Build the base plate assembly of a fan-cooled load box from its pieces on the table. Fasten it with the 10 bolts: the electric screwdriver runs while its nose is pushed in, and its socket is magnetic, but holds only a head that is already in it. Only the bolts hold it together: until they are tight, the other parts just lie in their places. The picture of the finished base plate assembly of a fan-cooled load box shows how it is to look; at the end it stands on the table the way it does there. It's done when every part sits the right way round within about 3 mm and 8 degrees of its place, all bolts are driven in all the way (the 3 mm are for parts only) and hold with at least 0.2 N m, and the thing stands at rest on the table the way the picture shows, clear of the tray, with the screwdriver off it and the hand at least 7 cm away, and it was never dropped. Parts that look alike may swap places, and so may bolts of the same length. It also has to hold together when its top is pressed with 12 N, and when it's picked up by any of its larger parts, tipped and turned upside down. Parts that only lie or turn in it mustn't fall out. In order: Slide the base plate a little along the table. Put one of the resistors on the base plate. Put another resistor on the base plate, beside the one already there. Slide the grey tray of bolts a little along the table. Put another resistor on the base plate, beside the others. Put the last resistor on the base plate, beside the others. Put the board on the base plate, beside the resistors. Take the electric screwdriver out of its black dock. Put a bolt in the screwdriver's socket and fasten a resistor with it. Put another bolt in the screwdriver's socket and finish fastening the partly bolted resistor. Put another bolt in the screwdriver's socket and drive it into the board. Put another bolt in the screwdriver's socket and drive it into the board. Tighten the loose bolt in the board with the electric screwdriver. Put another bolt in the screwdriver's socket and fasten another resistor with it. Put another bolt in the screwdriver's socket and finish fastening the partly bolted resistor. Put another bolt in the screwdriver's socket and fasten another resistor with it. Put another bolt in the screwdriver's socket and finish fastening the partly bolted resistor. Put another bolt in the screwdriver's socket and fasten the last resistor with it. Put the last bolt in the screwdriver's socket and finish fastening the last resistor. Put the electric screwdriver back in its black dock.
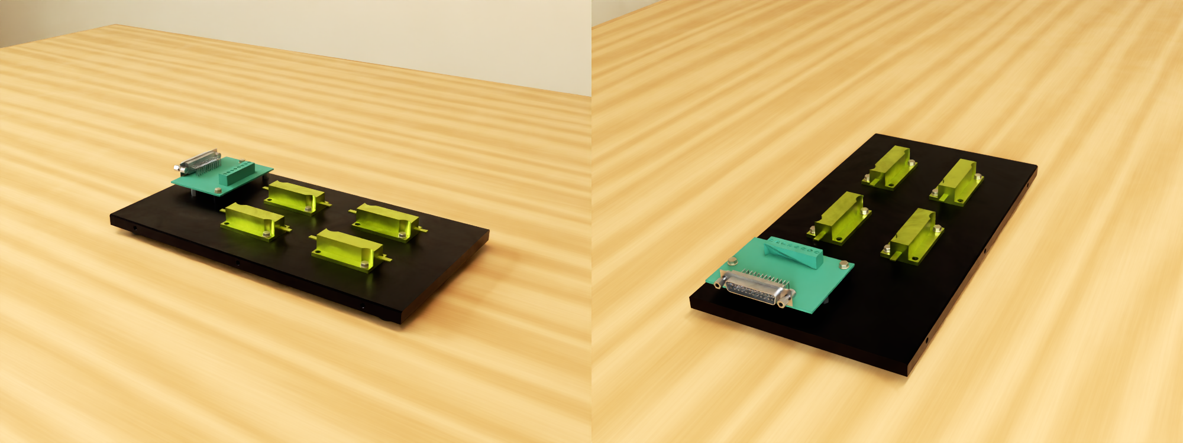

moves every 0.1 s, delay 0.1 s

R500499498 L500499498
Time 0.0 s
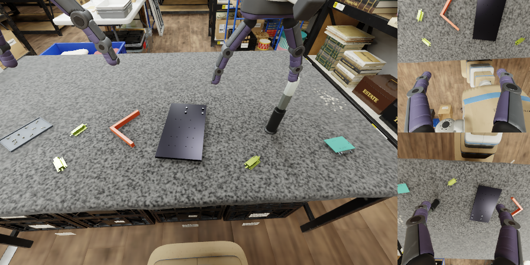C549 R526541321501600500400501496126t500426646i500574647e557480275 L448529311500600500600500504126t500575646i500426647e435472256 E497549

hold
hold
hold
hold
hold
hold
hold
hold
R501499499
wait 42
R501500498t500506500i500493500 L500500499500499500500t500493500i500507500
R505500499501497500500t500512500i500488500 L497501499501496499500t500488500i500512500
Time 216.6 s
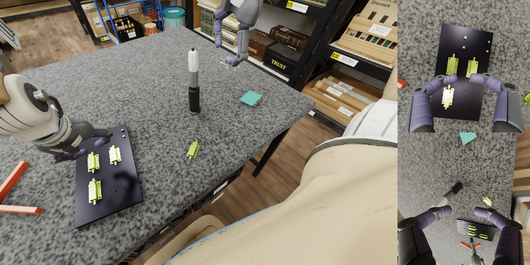C552 R514553347482596519539525411035t500471631i500523631e579488321 L430591306486593533580491560020t500519630i500482631e407508245 E463552

R482542471497477493500t500506500i500497500e474511519 L469470464504469491500e479474462
R482544471497477493500t500506500 L469470464504469490500e482476460
R483544473497477494500 L469470465504469490500e485476457
R484543473497477494500t500504500 L469471465504468491500
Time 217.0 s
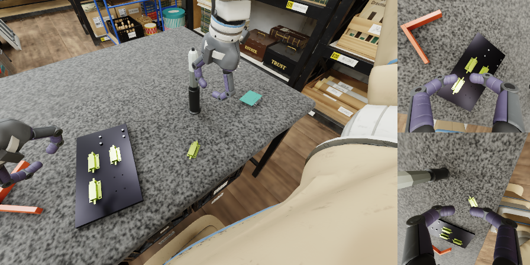C552 R507572336488599509569515429024t500477630i500518631e568492328 L417578292484593534545476586020t500518630i500482631e397497229 E463552

R483543472498477494500 L469471465504468491500e489485457
R484540475498480495500t500500499i500497499 L469472465505469491500e493486455
R486536479498483496500t500504497i500491496 L469472465505468491500
R490529484499487497500t500501500i500501500 L470471465504468491500
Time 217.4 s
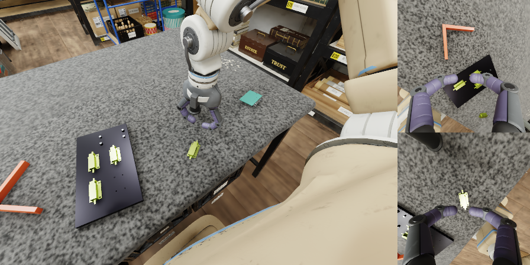C552 R500591325495600503589505454019t500481630i500517630e551497333 L404567278481593533498466594020t500518630i500482631e392490209 E463552

R493523488499491498500t500501501 L471471466504469490500e498493460
R495516493499494499500i500505502 L470471466504469491500
R498510497 L469471467505468491500e502497467
R500505499 L470472468504469491500
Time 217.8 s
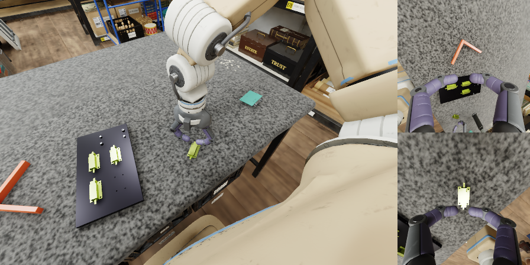C552 R496602320499600500595501468018t500482630i500517630e540503335 L391555264480593531453463580020t500518630i500482631e390488191 E463552

L472472468504470492500e508496474
L475475471503474493500
L480479476503479494500
L485485483502484496500
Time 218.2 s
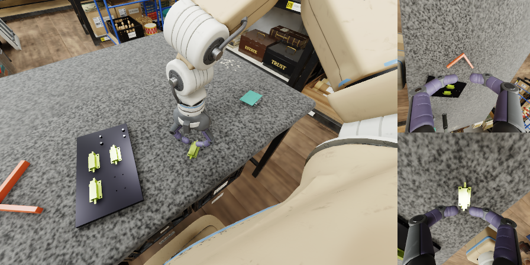C552 R496603320499600500595501469018t500482630i500517630e539503335 L379544252480594529420467550020t500518630i500482631e392487179 E463552

L490490488501489498500
L496494494
L499497498500498500500
hold
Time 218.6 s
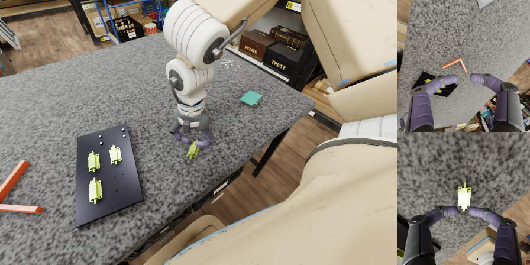C552 R496603320499600500595501469018t500482630i500517630e539503335 L374540246480594528411470535020t500518630i500482631e394486175 E463552

hold
hold
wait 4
R501500500
R501502500
